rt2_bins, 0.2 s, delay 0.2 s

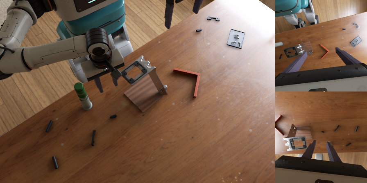R 436 -149 1019, -1 1 -100, -11 -99 -1, 48. L 376 230 1097, 0 0 -100, 0 100 0, 128. Base. Camera 868 -302 1828, -38 25 -89, 55 83 0

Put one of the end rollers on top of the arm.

0 131 127 95 128 129 120 159 128 128 128 128 128 128 0 128 128 128
